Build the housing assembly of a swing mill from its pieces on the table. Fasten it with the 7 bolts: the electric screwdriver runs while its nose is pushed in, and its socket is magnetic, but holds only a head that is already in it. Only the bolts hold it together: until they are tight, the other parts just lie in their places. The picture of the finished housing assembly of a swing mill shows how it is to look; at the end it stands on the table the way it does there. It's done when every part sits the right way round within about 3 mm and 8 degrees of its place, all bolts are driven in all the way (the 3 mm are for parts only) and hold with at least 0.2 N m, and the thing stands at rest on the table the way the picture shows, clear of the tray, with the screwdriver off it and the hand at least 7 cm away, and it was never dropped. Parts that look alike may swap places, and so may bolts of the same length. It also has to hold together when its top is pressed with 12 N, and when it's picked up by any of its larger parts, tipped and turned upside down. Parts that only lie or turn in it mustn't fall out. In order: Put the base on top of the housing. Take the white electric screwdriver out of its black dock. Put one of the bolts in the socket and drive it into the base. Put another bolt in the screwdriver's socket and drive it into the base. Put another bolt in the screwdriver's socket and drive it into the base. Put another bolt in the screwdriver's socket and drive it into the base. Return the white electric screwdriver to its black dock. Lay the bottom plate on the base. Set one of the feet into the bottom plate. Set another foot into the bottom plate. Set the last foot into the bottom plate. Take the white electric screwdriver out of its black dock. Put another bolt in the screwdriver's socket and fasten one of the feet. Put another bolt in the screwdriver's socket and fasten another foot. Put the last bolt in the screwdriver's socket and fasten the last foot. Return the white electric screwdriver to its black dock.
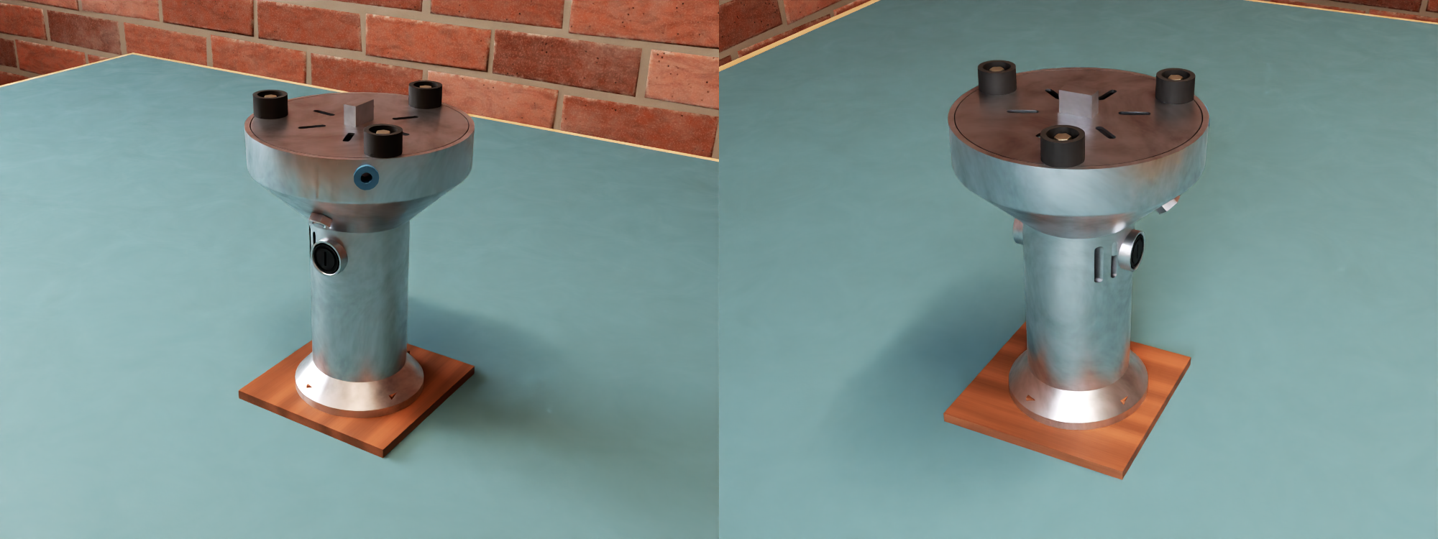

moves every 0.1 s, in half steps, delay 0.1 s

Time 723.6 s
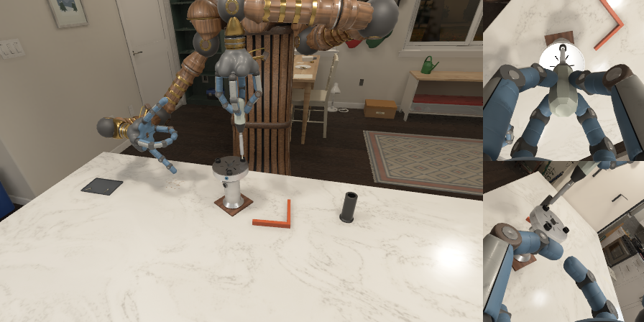C532 R433604461596509472472499404009t500486663i646500657m500514663r356500659e385626579 L495573450501600498598498480027t500523678i524500678m500476678r477501678e598514462

Lt502476485
Lt502476485
Lt502476485
Lt502476485
Lt502476485
Lt502476485
Lt502476485
Lt502476485
Lt502476485
Lt502476485
Lt502476485
Lt502476485
Lt502476485
Lt502476485
Lt502476485
Lt502476485
Lt502476485
Lt502476485
Lt502476485
Lt502476485
Lt502476485
Lt502476485
Lt502476485
Lt502476485
Lt502476485
Lt502476485
Lt502476485
Lt502476485
Lt502476485
Lt502476485
Lt502476485
Lt502476485
Lt502476485
Lt502476485
Lt502476485
Lt502476485
Lt502476485
Lt502476485
L503498502t502476485
L504502501t502476485
L506504502t502475485
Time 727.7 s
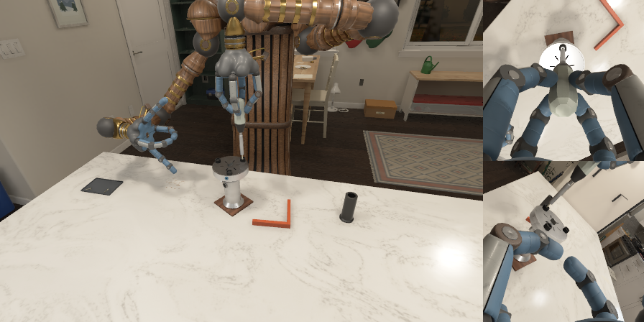C532 R433604461596509472472499404009t500486663i646500657m500514663r356500659e385626579 L495573450501600498598498480027t500523678i524500678m500476678r477501678e598514462

Lt502475485
L503498502t502476485
Lt502476485
Lt502476485
Lt502475485
Lt502475485
Lt502476485
Lt502476485
Lt502476485
Lt502475485
Lt502475485
Lt502476485
Lt502476485
Lt502476485
Lt502475485
Lt502475485m501533478
Lt502476485
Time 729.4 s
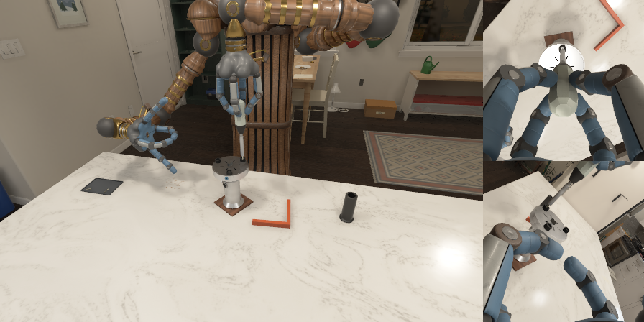C532 R433604461596509472472499404009t500486663i646500657m500514663r356500659e385626579 L496574450501600498598498480027t500523678i524500678m500476678r477501678e598515462

Lt502476485
Lt502475485
Lt502475485m500533478
Lt502476485
Lt502476485
Lt502475485
Lt502475485
Lt502475485
Lt502476485
Lt502476485
Lt502475485
Lt502475485
Lt502475485
Lt502476485
Lt502476485
Lt502475485
Lt502475485i469500481
Lt502475485
Lt502476485
